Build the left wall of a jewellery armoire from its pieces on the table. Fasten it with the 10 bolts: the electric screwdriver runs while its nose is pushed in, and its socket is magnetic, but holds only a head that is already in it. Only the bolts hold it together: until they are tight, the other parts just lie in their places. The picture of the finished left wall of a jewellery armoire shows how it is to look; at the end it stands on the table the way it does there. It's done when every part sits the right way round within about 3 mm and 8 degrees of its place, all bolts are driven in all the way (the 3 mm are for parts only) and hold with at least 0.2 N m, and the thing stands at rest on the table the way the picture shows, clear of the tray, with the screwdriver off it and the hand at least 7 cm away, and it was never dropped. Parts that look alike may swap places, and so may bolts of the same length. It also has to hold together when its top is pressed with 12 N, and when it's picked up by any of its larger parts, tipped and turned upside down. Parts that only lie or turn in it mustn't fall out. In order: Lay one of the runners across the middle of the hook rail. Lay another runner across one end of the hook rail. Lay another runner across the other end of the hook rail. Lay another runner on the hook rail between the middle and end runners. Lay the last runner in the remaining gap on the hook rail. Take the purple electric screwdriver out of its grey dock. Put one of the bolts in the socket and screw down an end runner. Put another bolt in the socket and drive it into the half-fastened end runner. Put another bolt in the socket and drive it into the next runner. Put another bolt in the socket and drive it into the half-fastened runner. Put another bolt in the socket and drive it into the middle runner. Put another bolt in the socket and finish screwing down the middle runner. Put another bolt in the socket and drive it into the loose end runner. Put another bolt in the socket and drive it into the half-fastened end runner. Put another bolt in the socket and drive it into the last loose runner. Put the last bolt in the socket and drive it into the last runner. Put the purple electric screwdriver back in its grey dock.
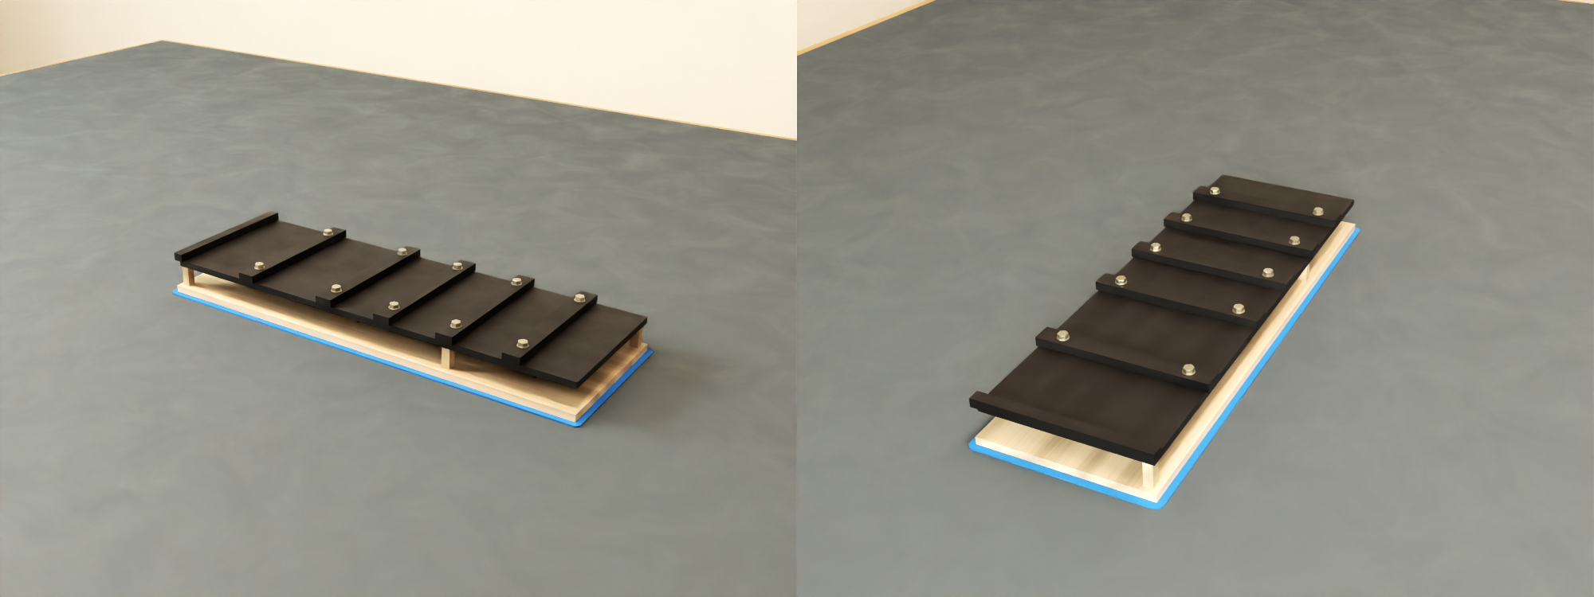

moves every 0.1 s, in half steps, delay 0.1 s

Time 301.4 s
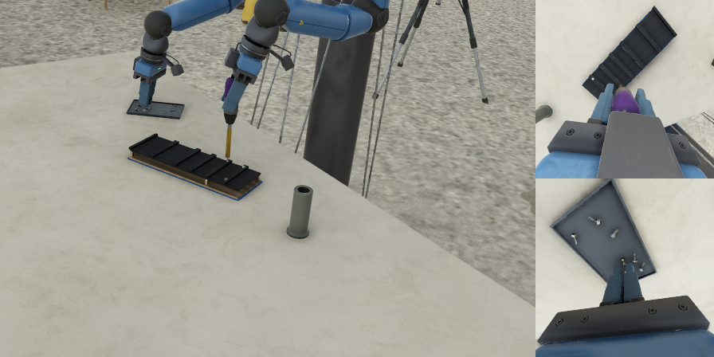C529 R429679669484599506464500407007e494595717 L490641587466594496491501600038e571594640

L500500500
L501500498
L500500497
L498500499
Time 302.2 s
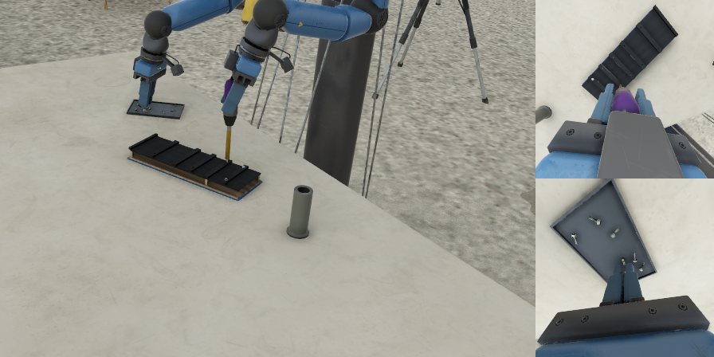C529 R429679670484599506464500407007e494595717 L490642586466594497491500600038e570594640

L502500501
L502500501
hold
L500500500
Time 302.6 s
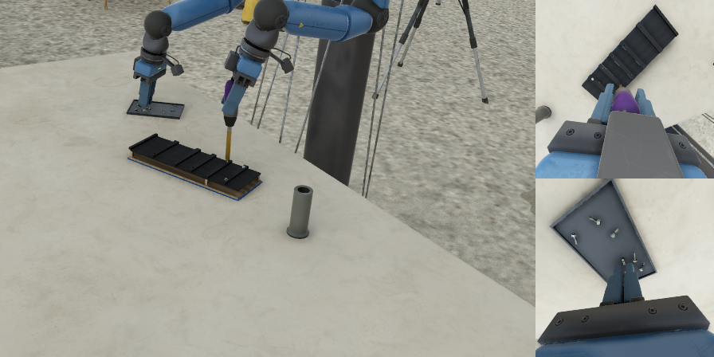C529 R429679669484599506464500407007e494595717 L490643587466594496491501600038e571594640

hold
L500498500
hold
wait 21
R500506500
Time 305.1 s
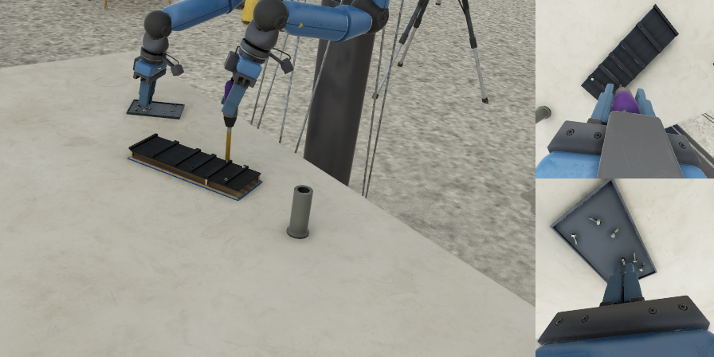C529 R429679670484599506464500407007e494595717 L490643587466594496491501600038e571594640

R500512500 L500500500
R500514500 L500502500
R500514500499502502500 L501506498
R498510499 L500508500
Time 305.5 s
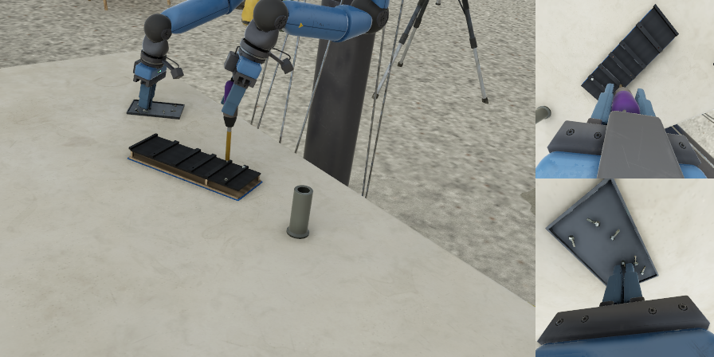C529 R429682670484599506464500407007e494595716 L490643587466594496491501600038e571594640

R500504497500500500500 L499510502
L498512499
L497514498
L500514497
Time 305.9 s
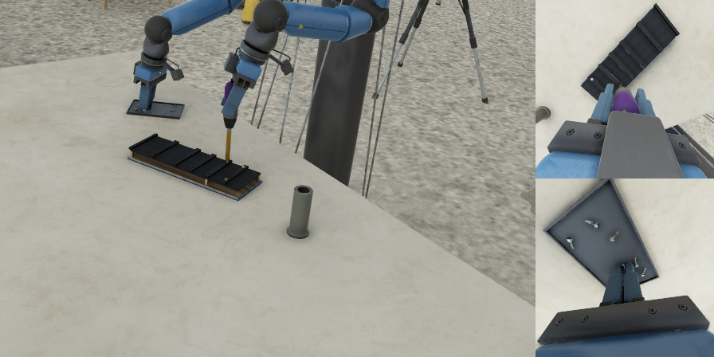C529 R430682670484598506464500407007e493595716 L490644587466594496491501600038e570594640

L503514500
L502516501
hold
R498502499
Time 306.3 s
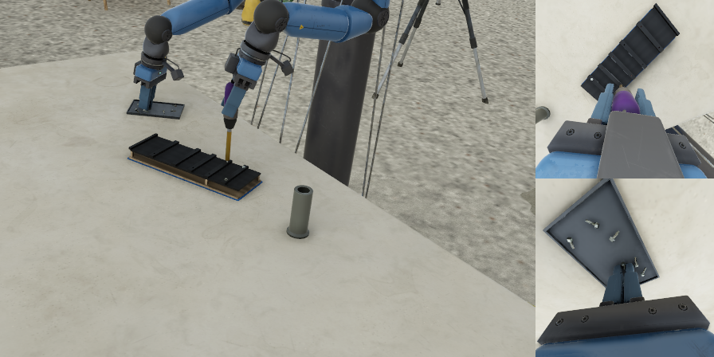C529 R430682670484598506464500407007e493595716 L490644587466594496491501600038e571594640

L498516499
hold
hold
hold
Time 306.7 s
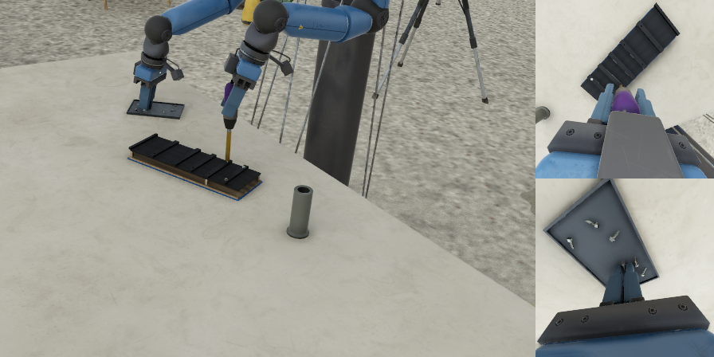C529 R430682670484598506464500407007e493595716 L490644587466594496491501600038e570594640

hold
hold
hold
hold
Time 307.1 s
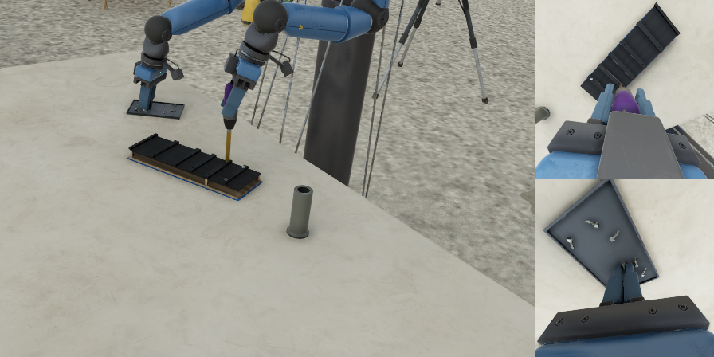C529 R430682670484598506464500407007e493595716 L490644587466594496491501600038e570594640

R498502499500500500493
hold
hold
hold
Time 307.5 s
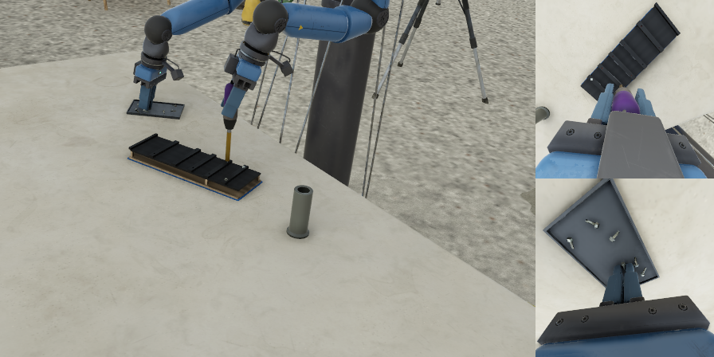C529 R430682670484599506464500407007e493595716 L490645587466594496491501600038e570594640

L500512500
hold
R500492497
R502472497500502497500
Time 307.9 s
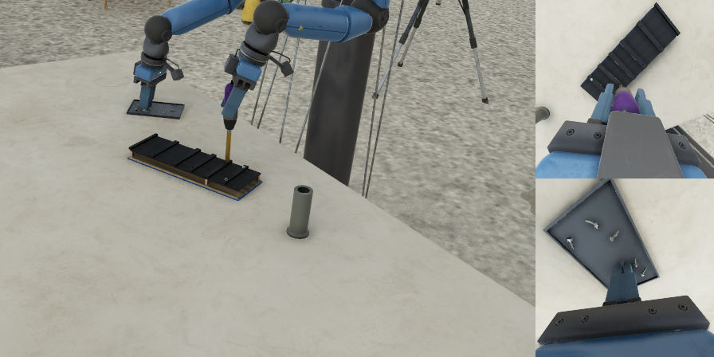C529 R430682670484599506464500407002e493595716 L490645587466594496491501600038e571594640

R517460481494508485500
R547464453483520464500
R568474429475530448500
R573480415468532443500
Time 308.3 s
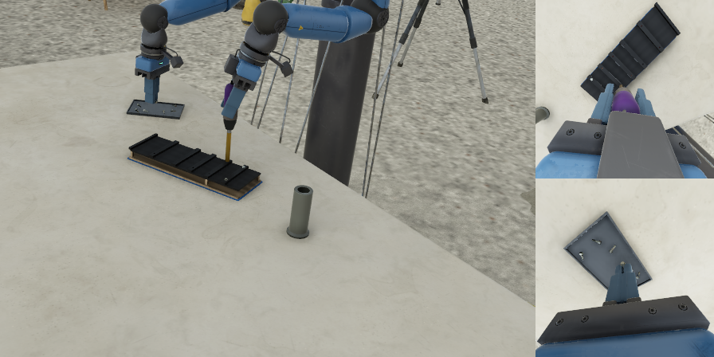C529 R437675663502600498454499411002e493595716 L490645587466594496491501600038e571594640

R574484411463532443500
R571488411459534445500
R570486413455534447500
R566478412452534450500
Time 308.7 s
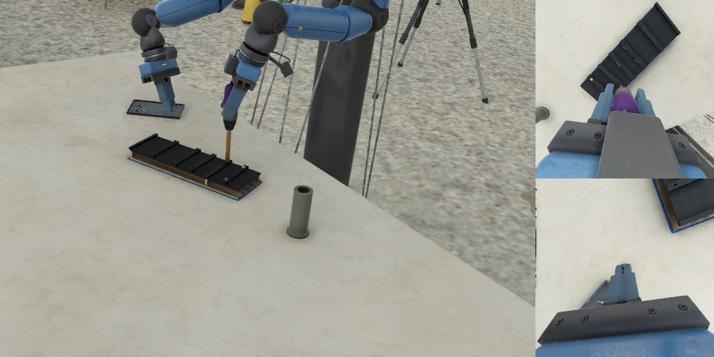C529 R453672644537587466433500426002e489594712 L490645586466594496491501600038e571594640

R563476412450534454500
R559480411446534458500
R553484415449532465500
R548488421460524474500
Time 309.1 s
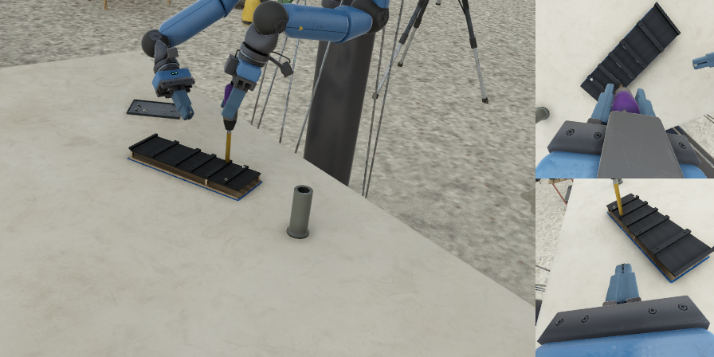C529 R466667625547552429417499444002e489594712 L490645587466594496491501600038e571594640

R541494431475516483500
R533500444486510492500
R521502463
R509502485498502499500
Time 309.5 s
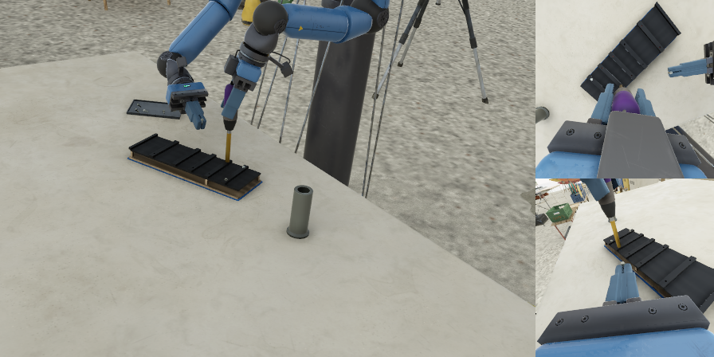C529 R475666611544534417412500453002e487594707 L490645586466594496491501600038e571594640

R501502496
hold
R498500499
hold
L500512500
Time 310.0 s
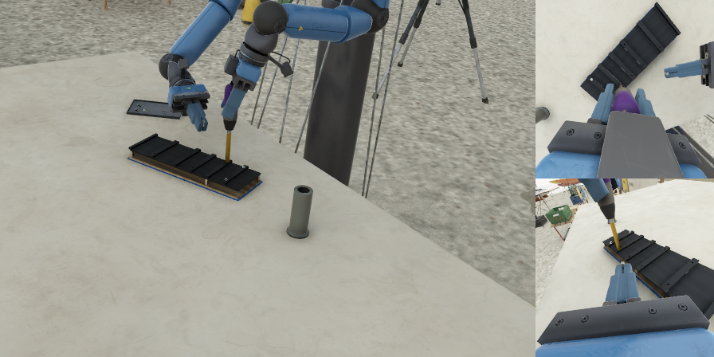C529 R475666610544534417411500454002e486593706 L490645587466594496491501600038e571594640

L500514500
L499516502
hold
hold
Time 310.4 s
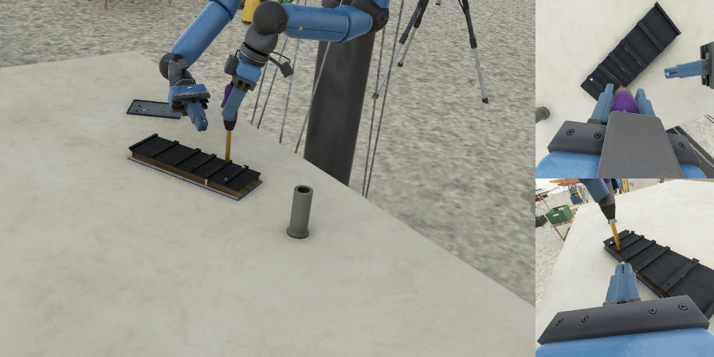C529 R475666611544534417411500454002e486593706 L490645587466594496491501600038e570594640

L500508500
L499478502
L499452502
L500462503
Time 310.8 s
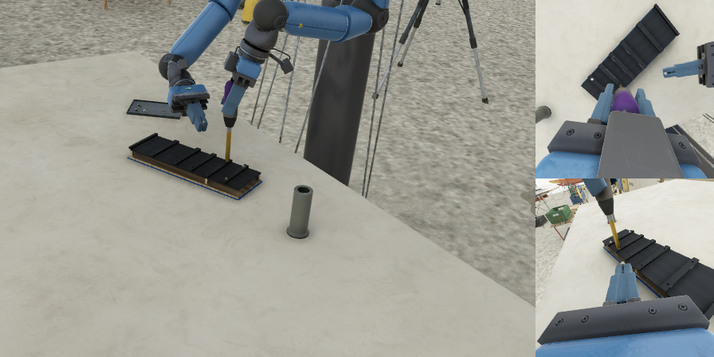C529 R475667610544534417411500454002e487593706 L490642587466594496491501600038e571594640

hold
L502496501
hold
hold
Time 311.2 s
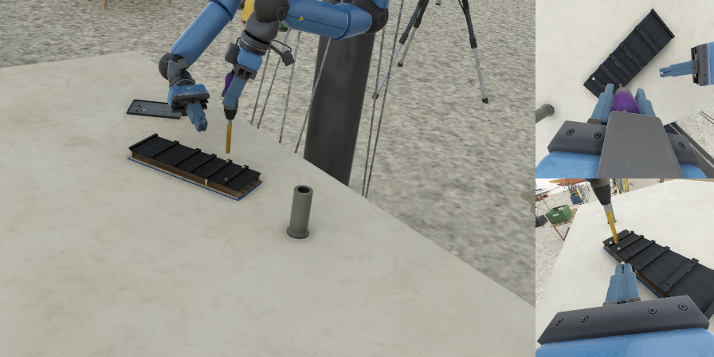C529 R475666610544534417411500454002e487593706 L490638587466594496491501600038e570594640

hold
hold
hold
L500498503
L494490508500494500500
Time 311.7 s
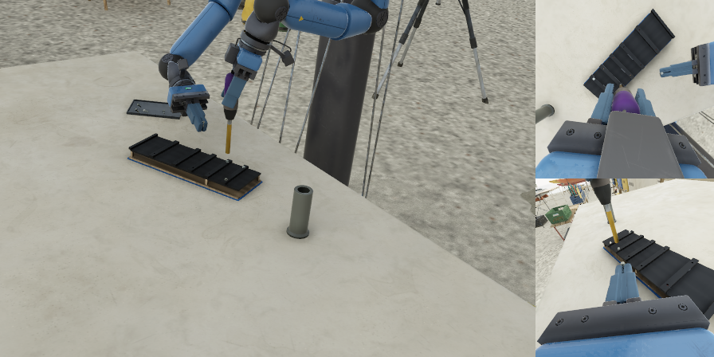C529 R475667610544534417411500454002e487593706 L490639587466594496491501600038e570594640

L484478518500484500500
L474466530500474500500
L465456541500466500500
L461452551502462501500
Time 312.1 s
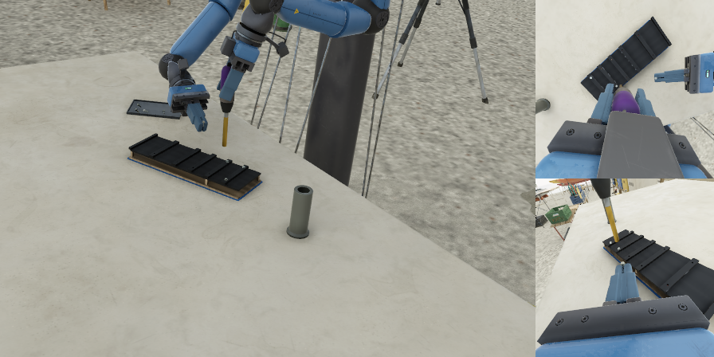C529 R475667610544534417411500454002e487593706 L486635590467594492480501598038e571594639

L460456555500466503500
L464472553500476500500
L467488546500486500500
L471498538502494501500
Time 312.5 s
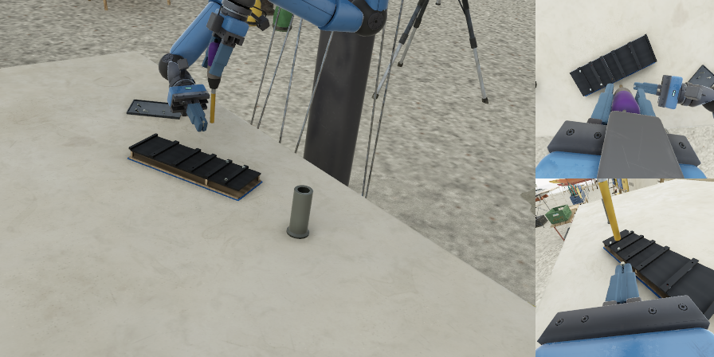C529 R475667610544534417411500454002e487593706 L478626602469594484456501590038e568595635

L477500533
L486498522
L495498509
hold
